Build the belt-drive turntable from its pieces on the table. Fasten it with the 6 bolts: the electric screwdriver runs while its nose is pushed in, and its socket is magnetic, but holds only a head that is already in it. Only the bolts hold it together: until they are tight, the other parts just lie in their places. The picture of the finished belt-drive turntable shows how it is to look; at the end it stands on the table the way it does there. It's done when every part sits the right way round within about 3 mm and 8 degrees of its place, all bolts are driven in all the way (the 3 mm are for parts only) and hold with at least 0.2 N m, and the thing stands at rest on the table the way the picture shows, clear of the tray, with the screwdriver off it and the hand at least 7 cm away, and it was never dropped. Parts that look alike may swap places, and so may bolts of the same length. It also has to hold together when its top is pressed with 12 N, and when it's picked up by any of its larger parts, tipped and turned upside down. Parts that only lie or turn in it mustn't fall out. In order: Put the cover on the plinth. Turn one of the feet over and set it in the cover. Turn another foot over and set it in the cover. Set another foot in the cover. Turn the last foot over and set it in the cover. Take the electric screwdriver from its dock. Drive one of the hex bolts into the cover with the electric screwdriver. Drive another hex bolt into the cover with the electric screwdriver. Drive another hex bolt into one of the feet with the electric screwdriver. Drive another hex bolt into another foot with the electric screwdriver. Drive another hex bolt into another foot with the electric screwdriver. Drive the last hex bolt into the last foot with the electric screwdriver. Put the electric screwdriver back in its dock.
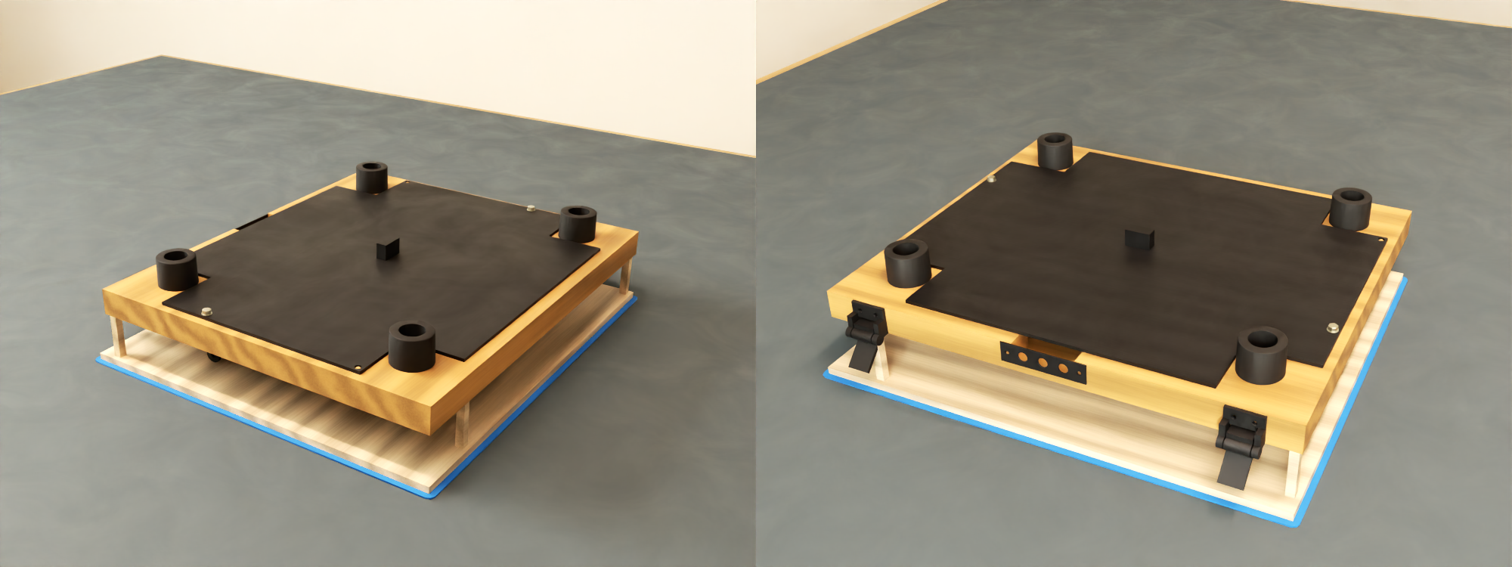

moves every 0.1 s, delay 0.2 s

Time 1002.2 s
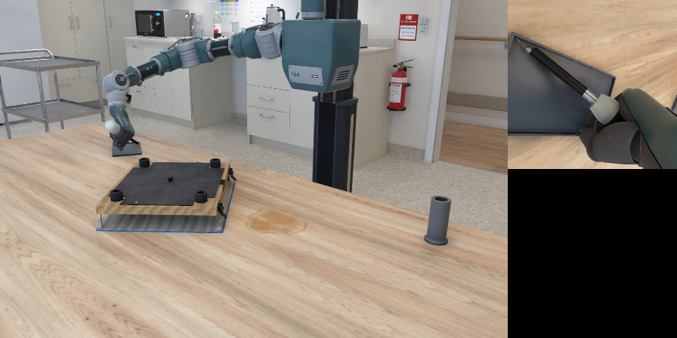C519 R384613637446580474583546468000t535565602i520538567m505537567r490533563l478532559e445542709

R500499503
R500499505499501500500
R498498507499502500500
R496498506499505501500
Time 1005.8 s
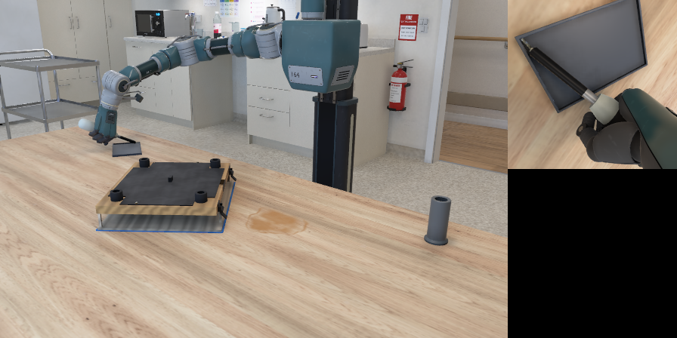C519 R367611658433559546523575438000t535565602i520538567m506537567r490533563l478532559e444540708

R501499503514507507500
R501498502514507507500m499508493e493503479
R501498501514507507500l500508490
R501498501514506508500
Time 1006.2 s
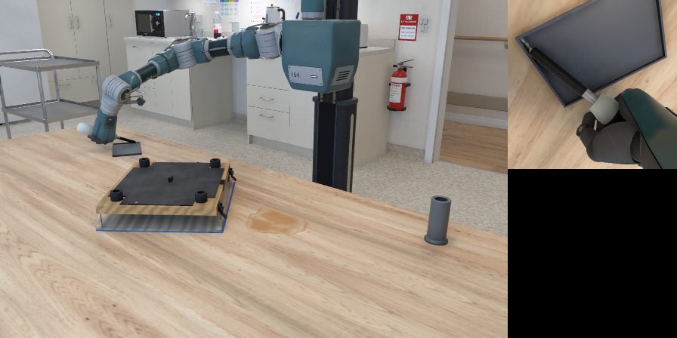C519 R366611660434543561512587451000t535565602i520538567m506537567r491533563l478532560e441542701

R502498502514506508500
R502496502513506508500
R502495501512506509500
R503493501512506511500
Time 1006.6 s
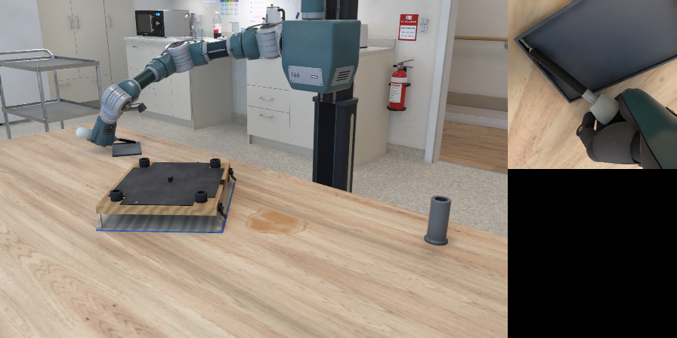C519 R366609661437522574499596471000t535565602i520538567m505537567r491533563l478532559e439544692

R504493501511506512500
R504493501511506511500r499509493
R504493501512505511500
R504494500513505511500
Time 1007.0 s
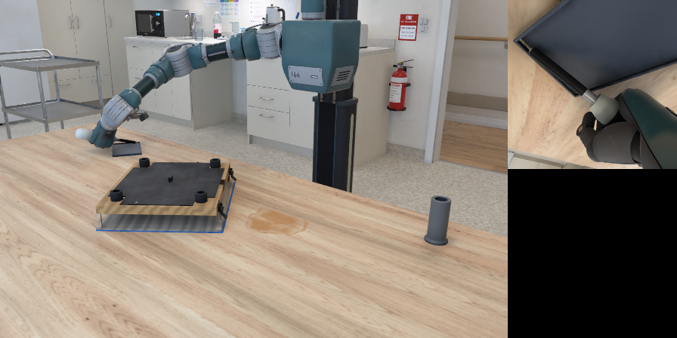C519 R367606662442499581483598489000t535565602i520538567m505537567r491533563l478532559e438547685

R504495500513505510500
R505496499512505509500e501506474
R505496498511505508500l500508489
R503496498507503506500r499509492e500502479
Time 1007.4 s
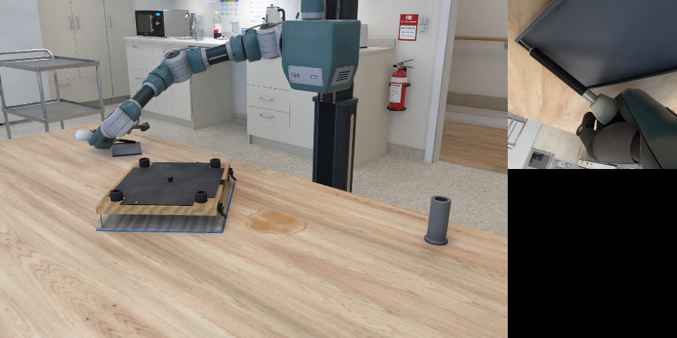C519 R369603662451473583469594513000t535565602i520538567m505537567r491533563l478532559e438550675

R501497498
R499495499e499495493
R500494499
R500491499499500501500
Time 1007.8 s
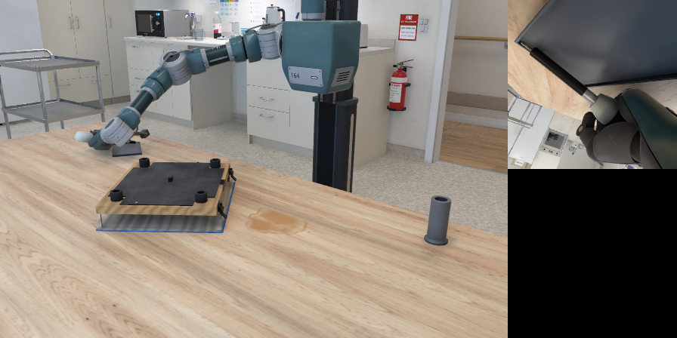C519 R369602661454467582466592518000t535565602i520538567m505537567r491533563l478532559e438549670

R501491499m500508494
R501492500l500508490
hold
hold
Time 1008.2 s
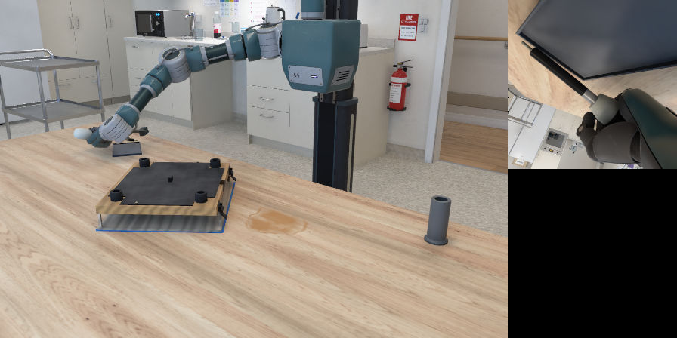C519 R369599661454467582465592518000t535565602i520538567m505537567r491533563l478532559e438548670

hold
hold
hold
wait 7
Rl500508489
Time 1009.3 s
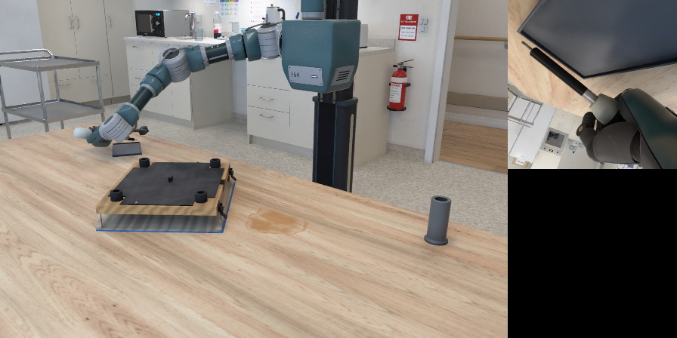C519 R369599661454467582465592518000t535565602i520538567m505537567r491533563l478532559e438548670

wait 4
Rr498509493
hold
Ri500508491
hold
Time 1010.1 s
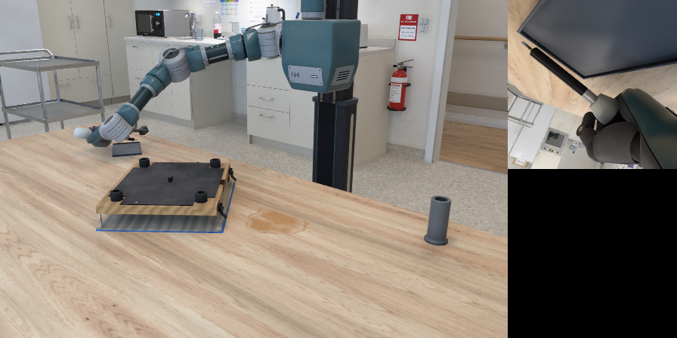C519 R369599661454467582465592518000t535565602i520538567m505537567r490533563l478532559e438548670

hold
Rr499509492
hold
hold
Rr500509493
hold
hold
Ri501508490
Rl501508490
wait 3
Rr499509492
hold
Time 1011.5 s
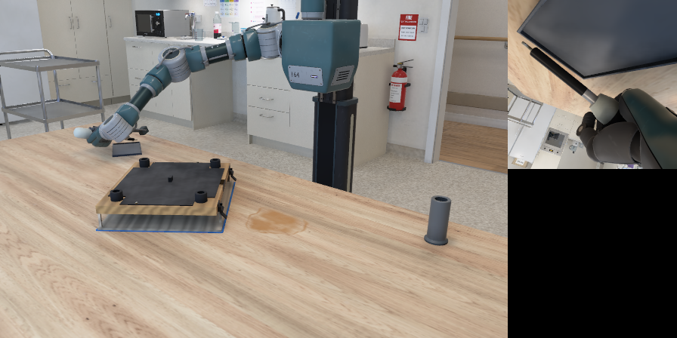C519 R369599661454467582465592518000t535565602i520538567m505537567r491533563l478532559e438547670

Rm500507493
Rl500508490
hold
hold
hold
hold
Rm500508494
Rr498509493
hold
hold
hold
hold
hold
Rr499509492
hold
hold
hold
Rr500509493
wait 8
Rr499509492
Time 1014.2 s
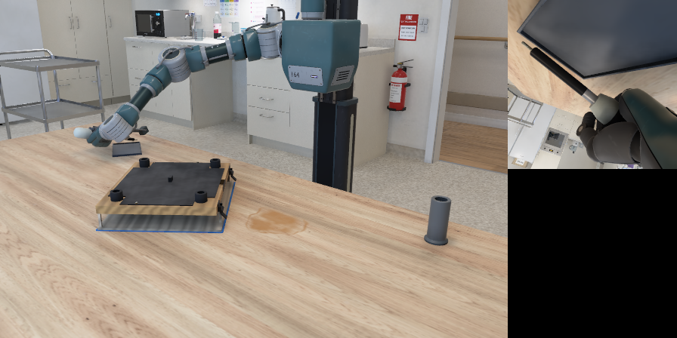C519 R369599661454467582465592518000t535565602i520538567m506537567r491533563l478532559e438548670

hold
hold
hold
hold
Rr498509493
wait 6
Rr499509492
hold
hold
Rr500509493
hold
R502495498499499499500
R504489493498498497500
R507487485496497493500m499508494
R511491475495495489500
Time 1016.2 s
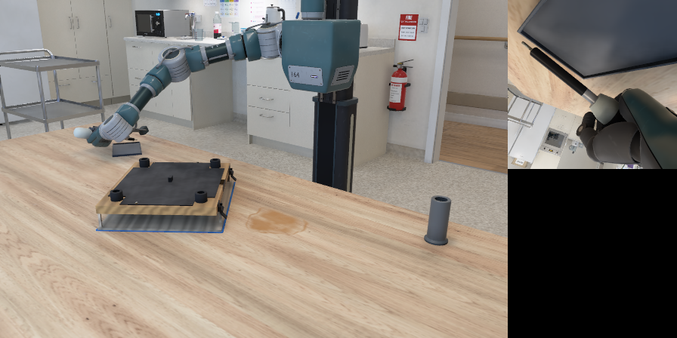C519 R369598660453467582466593517000t535565602i520538567m506537567r491533563l478532559e438546671

R514494468494493487500
R515495464493491485500e498490493
R517494464493491485500r499509492
R519495464493491485500m500508494
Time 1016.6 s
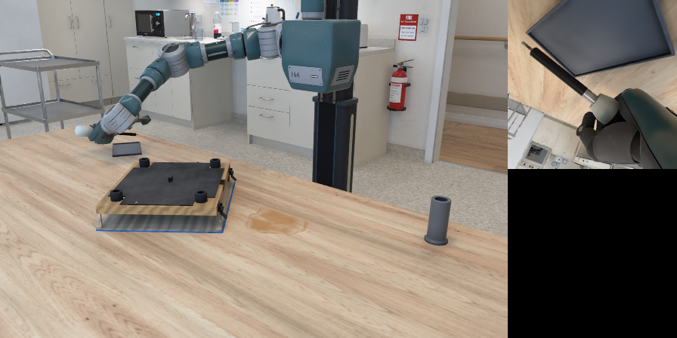C519 R372595649441482579481598508000t535565602i520538567m505537567r491533563l478532559e437542670

R519496464493490486500
R518496464493489486500
R517496463492489486500
R518495462492489487500
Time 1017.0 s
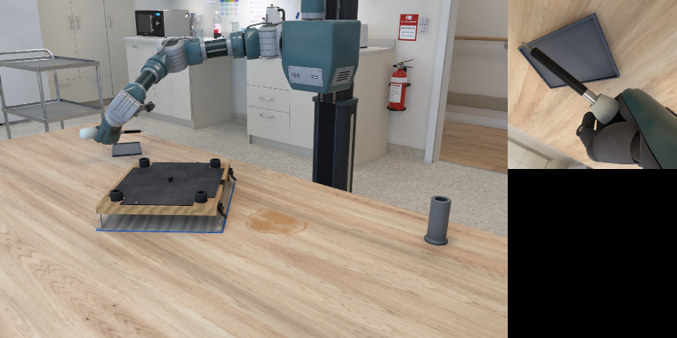C519 R379595632429503570501600497000t535565602i520538567m505537567r491533563l478532559e437539667

R520495461492489487500
R521495462492489487500r498509493
R520494464492488488500
R520494464491488488500e501495490
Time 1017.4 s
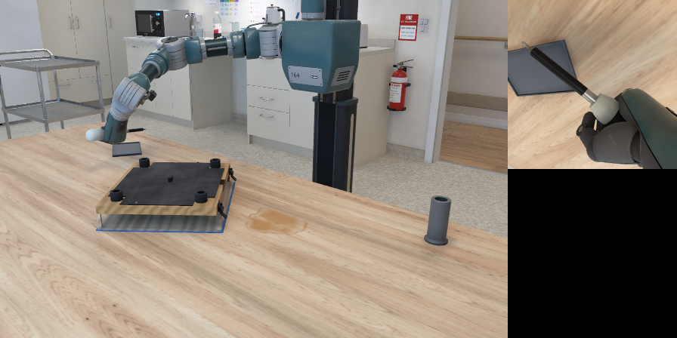C519 R386594615421525556522597488000t535565602i520538567m505537567r491533563l478532559e437537663

R522494464491488488500
R524493463491487489500
R525492463491487489500r499509492
R522491463490487489500m501508493
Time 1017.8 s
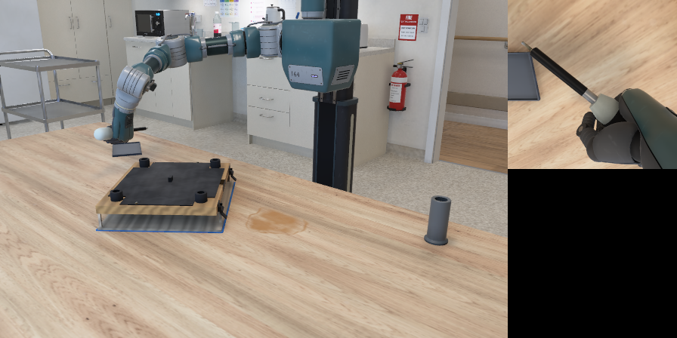C519 R395593596418546534543589482000t535565602i520538567m505537567r490533563l478532559e437536659

R521491462489487490500
R523491462489487490500
R525490463489487491500
R525489463489487491500l500508491
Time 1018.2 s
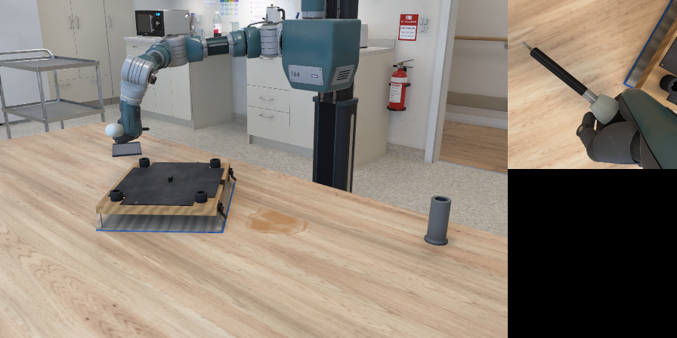C519 R403590581421560513556580479000t535565602i520538567m506537567r490533563l478532559e438536655

R526488463489487491500r500509492
R526489463488488492500m499508493
R526490464487488492500
R527491465487488492500
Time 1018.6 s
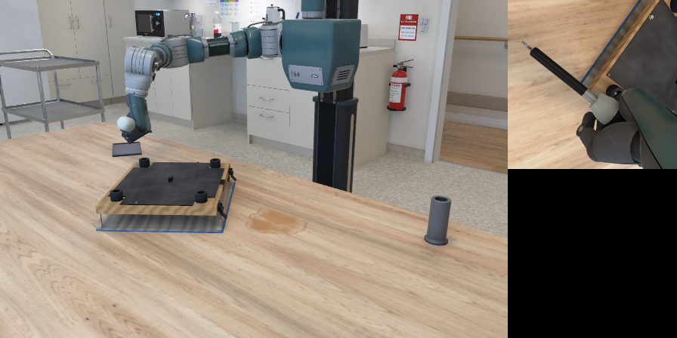C519 R413587564429569488570569479000t535565602i520538567m506537567r491533563l478532559e439537650

R528491465487488493500
R529489464486488493500
R528489464486489494500l500508490
R528491465486489494500
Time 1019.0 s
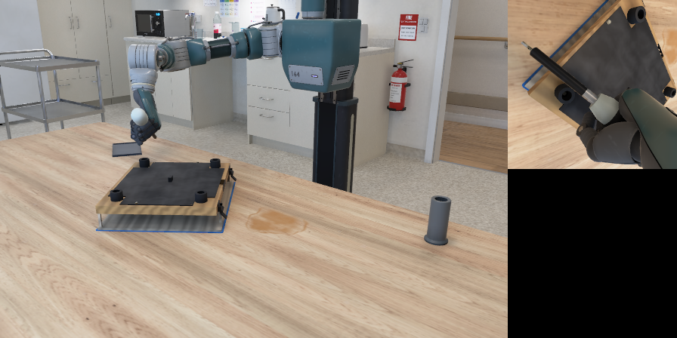C519 R424583547440571463580557480000t535565602i520538567m505537567r491533563l478532559e441540646

R527490465485489494500e506508486
R527487465484490494500r499509493
R528485466484492494500m500508494
R530484466484492494500
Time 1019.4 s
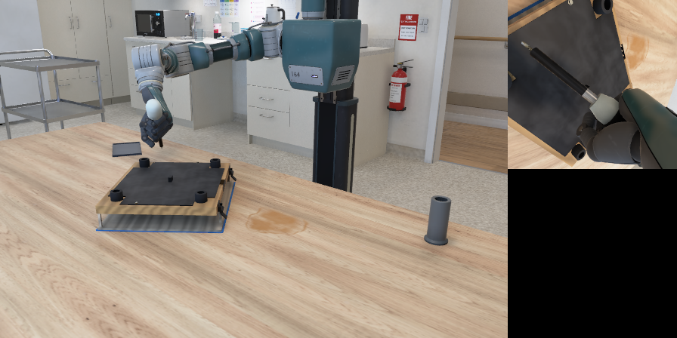C519 R435579530453565440587546482000t535565602i520538567m505537567r491533563l478532559e444543640

R529485466483492495500
R528486465483493495500
R527487465483494495500
R527486464482495495500r498509492
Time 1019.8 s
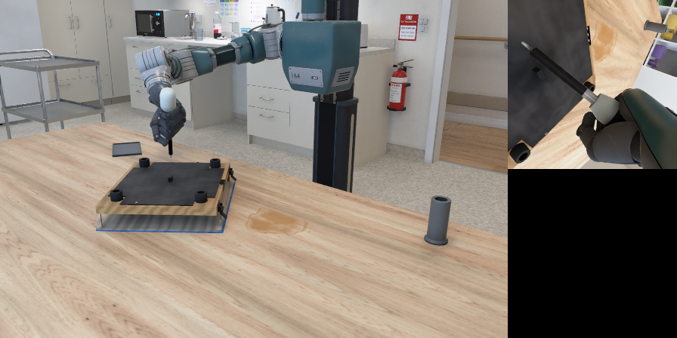C519 R447572514465551421592535482000t535565602i520539567m505537567r491533563l478532559e448549633

R527487465482497495500l501508490
R526490465482498495500
R523493468483498496500
R520497472484499496500r499509492
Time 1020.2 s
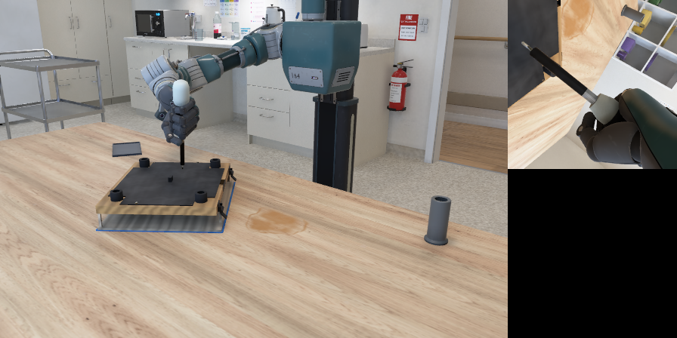C519 R459566496474527407595523480000t535565602i520538567m505537567r490533563l478532559e457556624

R516499478487500496500i501507490
R512500484491501497500
R508499490494501498500
Rm500507493
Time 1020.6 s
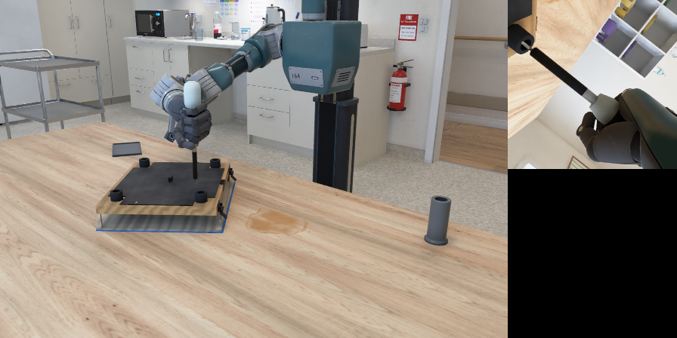C519 R465565486475511404596514477000t535565602i520538567m505537567r490533563l478532559e467563616

R502499500500500500500
Rl500508489
R502499501502500500500r500509492
hold
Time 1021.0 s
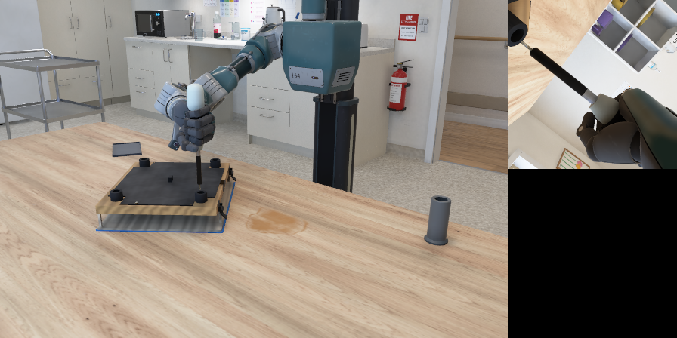C519 R466565484475507403596513476000t535565602i520538567m505537567r490533562l478532559e469564615

Rl500508490
Rm500508494r499509493
hold
hold
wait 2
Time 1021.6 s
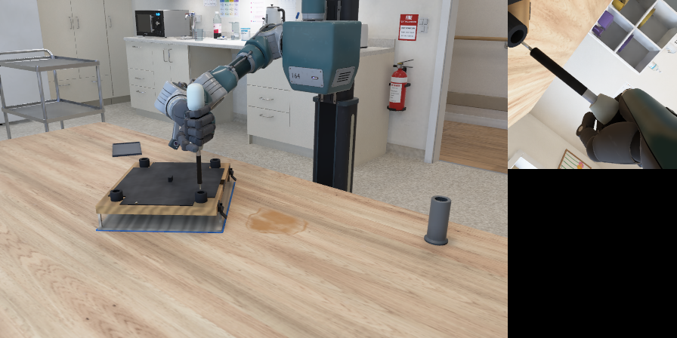C519 R466565484475508404596513476000t535565602i520538566m506537567r491533562l478532559e468563615

hold
hold
hold
Ri500508491
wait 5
Rr498509493
hold
hold
hold
Rr499509493
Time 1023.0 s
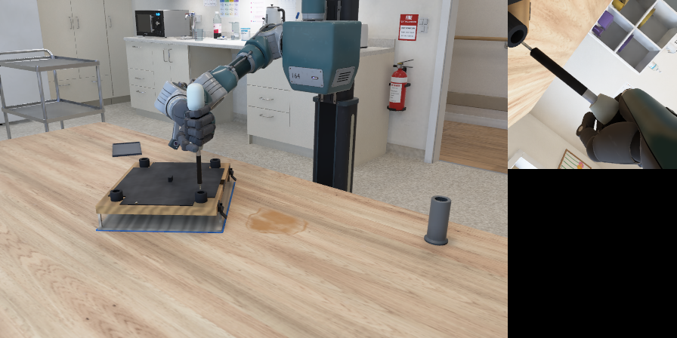C519 R466565484475508404596513476000t535565602i520538567m506537567r490533563l478532559e468563615

Rl501508491
Ri501508490
hold
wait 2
Rr500509492
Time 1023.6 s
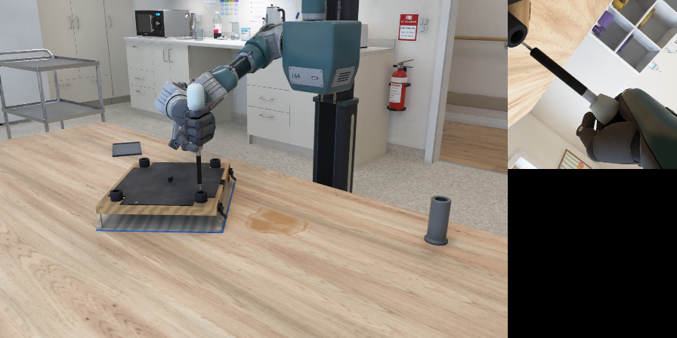C519 R466565484475508404596513476000t535565602i520538567m506537567r490533563l478532559e468563615

Rl500508490
hold
hold
Rm499508494
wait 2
Rr499509493
Rm500508494
hold
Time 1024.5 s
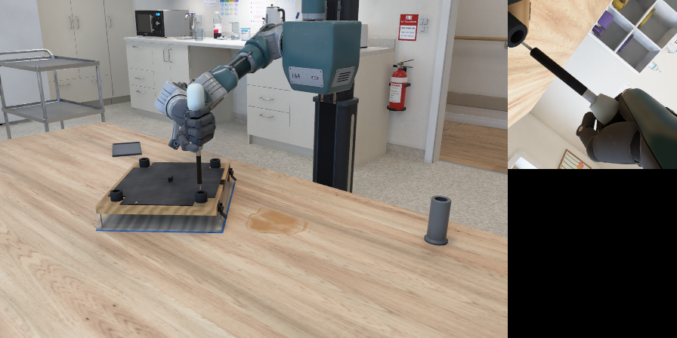C519 R466565484475508404596513476000t535565602i520538567m505537567r491533563l478532559e468563615

hold
hold
hold
hold
Rr498509492
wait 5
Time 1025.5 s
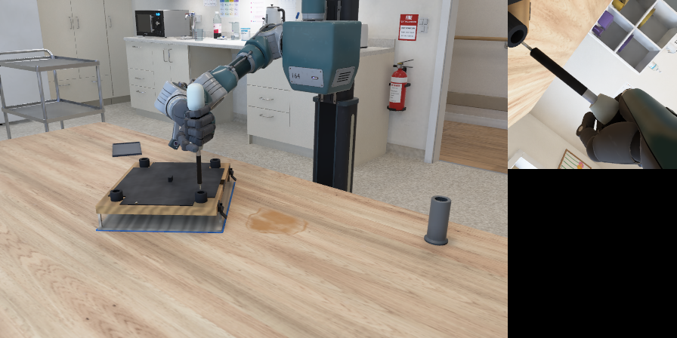C519 R466565484475508404596513476000t535565602i520538567m505537567r490533563l478532559e468563615

Rr499509492
hold
Rm500508493
hold
hold
Rr500509493
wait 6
Rr499509492
hold
hold
hold
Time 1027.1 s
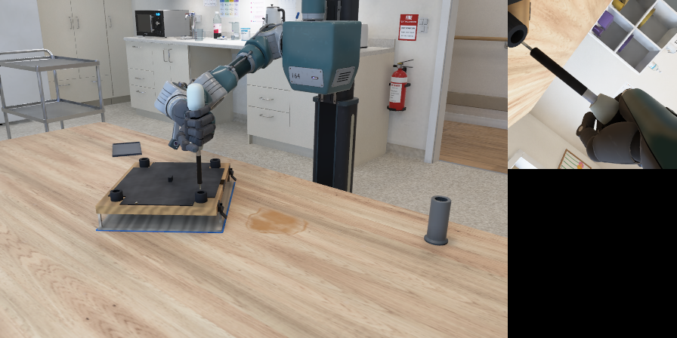C519 R466565484475508404596513476000t535565602i520538567m505537567r491533563l478532559e468563615

Rm501508494
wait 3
Rm500508493
hold
Rm499508493r498509493
hold
hold
Rl500508490
hold
Rr499509492
Rm500508494
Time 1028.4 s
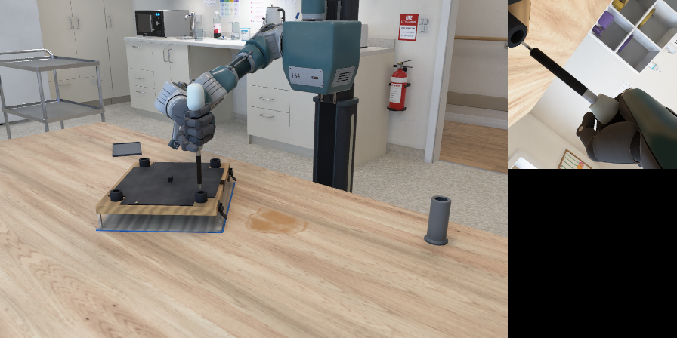C519 R466565484475508404596513476000t535565602i520538567m505537567r490533563l478532559e468563615

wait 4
Rr500509492
hold
hold
hold
Ri500508491
hold
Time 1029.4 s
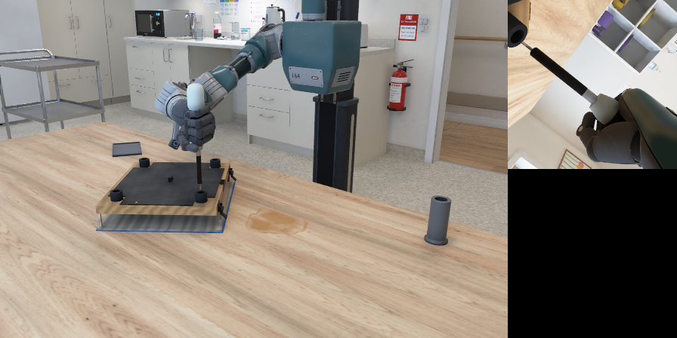C519 R466565484475508404596513476000t535565602i520539567m505537567r491533563l478532559e468563615

Rr499509493
hold
hold
hold
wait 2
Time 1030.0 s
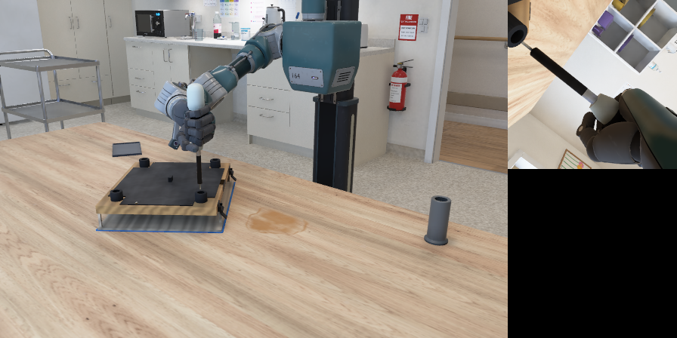C519 R466565484475508404596513476000t535565602i520539567m505537567r491533563l478532559e468563615

hold
hold
Rm500507493
Ri501508490
hold
Rr498509492
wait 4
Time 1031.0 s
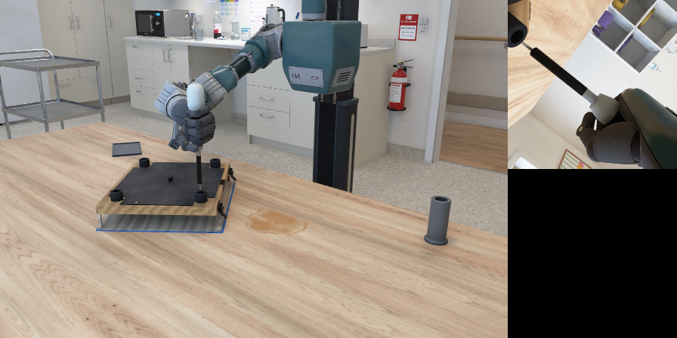C519 R466565484475508404596513476000t535565602i520538567m506537567r490533563l478532559e468563615

Rr499509492
hold
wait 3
Rm499508494r500509493
hold
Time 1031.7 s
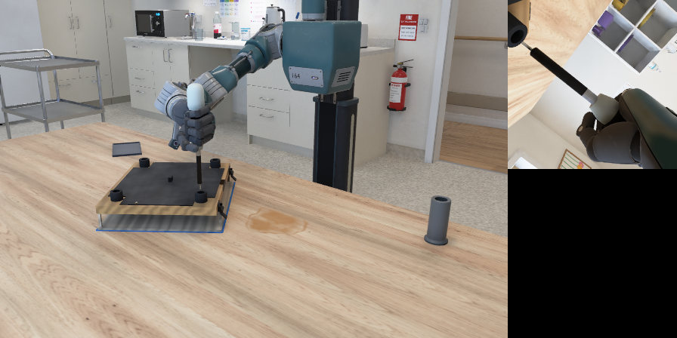C519 R466565484475508404596513476000t535565602i520538567m505537567r491533563l478532559e468563615

hold
Rm500508494
hold
hold
Rr499509492
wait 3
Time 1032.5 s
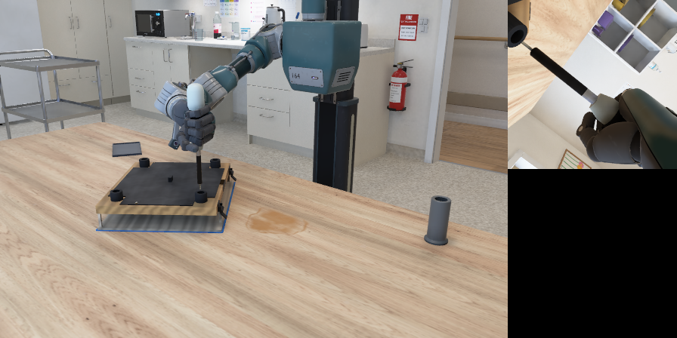C519 R466565484475508404596513476000t535565602i520538567m505537567r491533563l478532559e468563615

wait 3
R503502500501500500500
R504506500
R504508501501500501500
R502507502
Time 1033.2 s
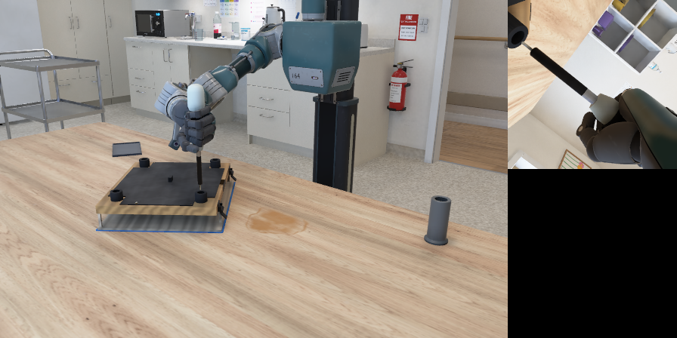C519 R466567484475509404596513476000t535565602i520538567m505537567r491533563l478532559e469564615

R501506502
R501505501r498509492
R502503501
Rm501507493
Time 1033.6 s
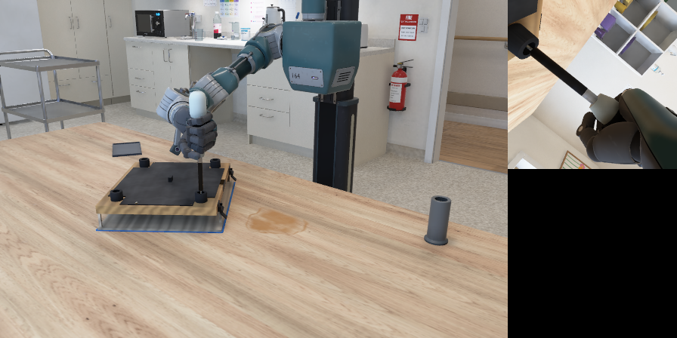C519 R466570484475509404596514476000t535565602i520538567m505537567r490533563l478532559e469565616

hold
hold
Rr499509493
hold
Rm500508494
hold
Rm499508494l501508489
hold
Rr500509492
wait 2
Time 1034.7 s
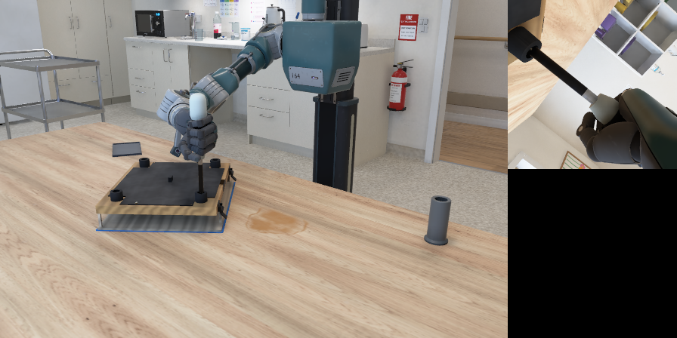C519 R467570484475509404596514476000t535565602i520538567m505537567r491533562l478532559e469566616

Rl500508490
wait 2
R501500500r499509493
R501501500
R502501501
R502501501
R503502501501500499500
R503502501
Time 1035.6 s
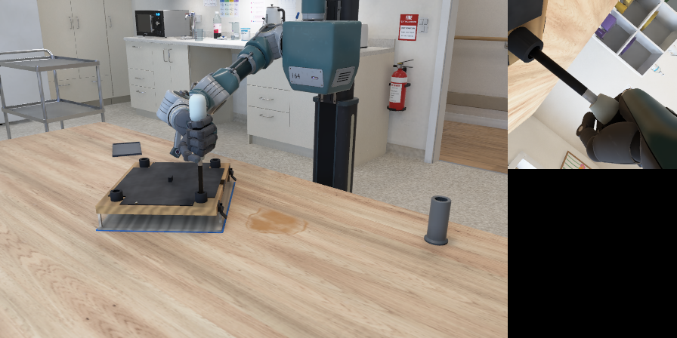C519 R467571484475509404596514476000t535565602i520538567m505537567r491533563l478532559e470566615

hold
hold
hold
hold
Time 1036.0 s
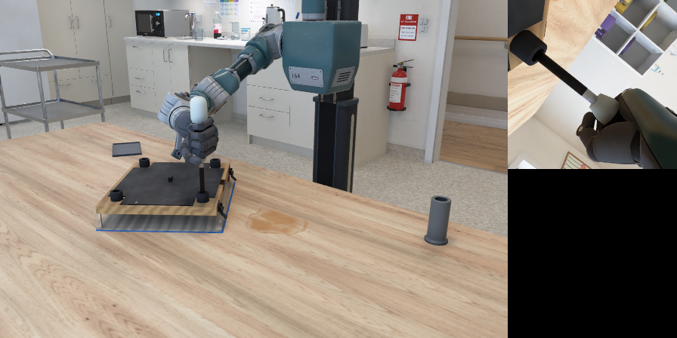C519 R467572484475509404596513476000t535565602i520538567m505537567r490533563l478532559e470566616

Rm500508493r498509492
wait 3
Rr499509493
hold
Rl500508491
hold
hold
Rm500508494
hold
Rl501508490
R501500501r500509492
hold
R501501501
R502500500
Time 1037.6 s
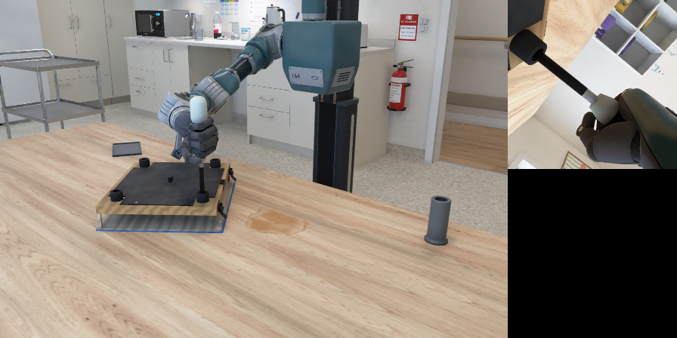C519 R467572484475509404596513476000t535565602i520538567m506537567r491533563l478532559e470566616

R503500500
Rl500508490
R502500500
R501500499
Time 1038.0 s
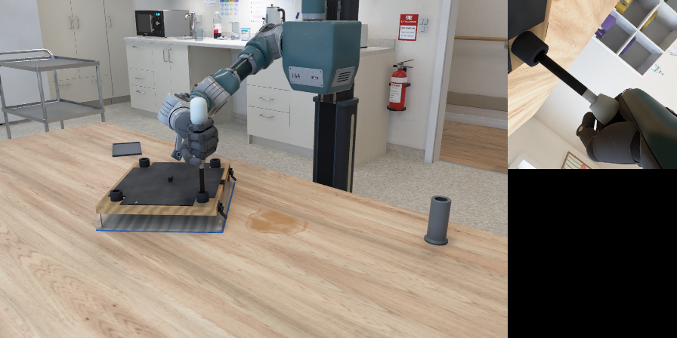C519 R467572484475509404596513476000t535565602i520538567m506537567r491533563l478532559e470566615

R500499499e500495497
R499499500r499509493
R498500501
hold
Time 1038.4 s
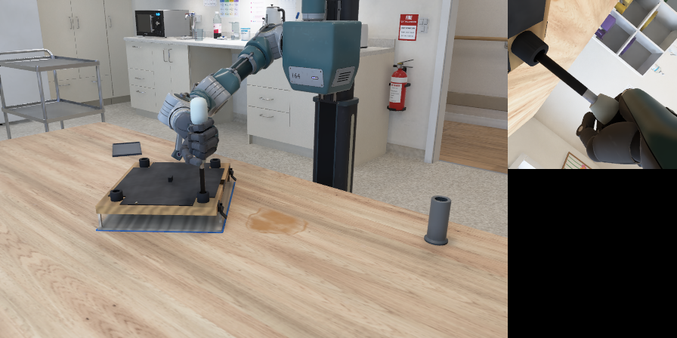C519 R467572483475510404596513476000t535565602i520539567m506537567r491533563l478532559e470565615

R500500502
R501500503
R502500503
Rr498509492
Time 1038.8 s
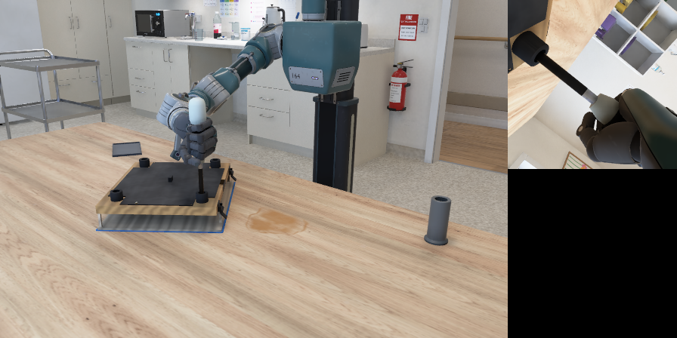C519 R466572483475510404596513476000t535565602i520539567m506537567r491533563l478532559e470565615

R503499501
hold
R503500501m500507493
R503500501r499509492
R503500500
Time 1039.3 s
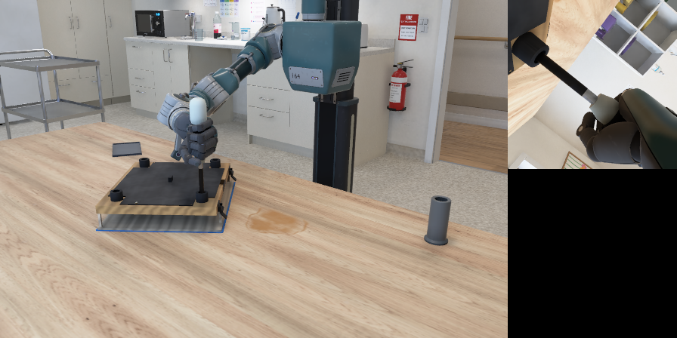C519 R467573484475509404596513476000t535565602i520538567m505537567r490533563l478532559e470566616

R503501499
R502500500
R501501501500500500500i501508490
Rr500509493
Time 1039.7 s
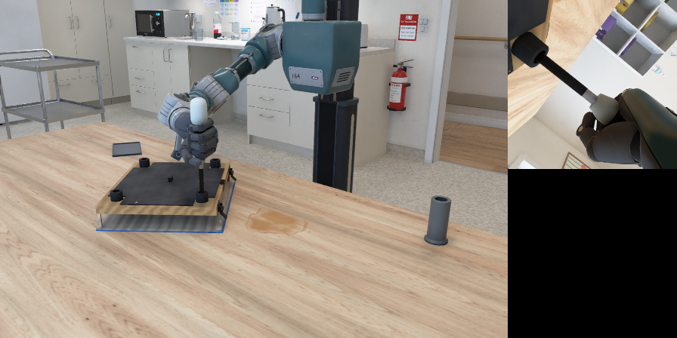C519 R467573484475510404596514477000t535565602i520538567m506537567r490533562l478532559e470565615

R501502500m500508494
R501503500
hold
hold
